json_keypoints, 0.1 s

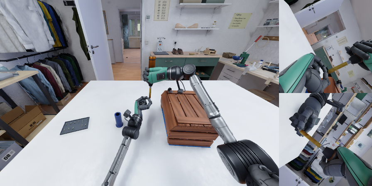R 674 -32 1057, 85 50 -15, -52 84 -15, 0, tips 35 63 103, 20 37 68, 5 35 69, -9 32 65, -22 30 62. L 621 -65 931, 50 -83 25, -86 -50 4, 0, tips 18 -40 106, 19 -52 108, 6 -45 63, -10 -43 56, -22 -41 51. Base. Head 0 23. Camera 175 0 1265, 84 0 -55, 0 -100 0
{"right": {"points": [572.0, -91.9, 1074.9, 679.4, -40.1, 1058.2, 669.0, -23.3, 1055.1], "thumb": [34.8, 63.1, 102.9], "index": [19.8, 36.6, 68.3], "middle": [5.3, 35.3, 68.6], "ring": [-9.2, 31.9, 64.6], "little": [-22.1, 30.4, 61.9]}, "left": {"points": [561.5, 35.0, 900.9, 612.3, -69.9, 931.1, 629.6, -59.9, 930.3], "thumb": [17.9, -39.8, 105.8], "index": [19.0, -52.0, 108.3], "middle": [6.4, -44.5, 63.1], "ring": [-10.2, -43.3, 56.3], "little": [-22.0, -41.2, 51.3]}, "base": [0.0, 0.0, 0.000], "head": [0.000, 0.400]}

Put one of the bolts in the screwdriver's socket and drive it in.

{"right": {"points": [571.7, -91.7, 1075.0, 679.2, -40.0, 1058.4, 668.8, -23.2, 1055.4], "thumb": [34.1, 64.9, 102.2], "index": [19.8, 45.6, 55.3], "middle": [4.3, 46.3, 58.8], "ring": [-10.8, 42.4, 51.2], "little": [-23.5, 41.5, 47.0]}, "left": {"points": [561.7, 34.5, 901.8, 612.5, -70.4, 931.9, 629.8, -60.4, 931.1], "thumb": [19.0, -46.3, 102.3], "index": [20.5, -45.5, 104.3], "middle": [6.3, -44.6, 63.1], "ring": [-10.4, -42.9, 56.5], "little": [-21.7, -41.2, 51.3]}, "base": [0.0, 0.1, 0.000]}
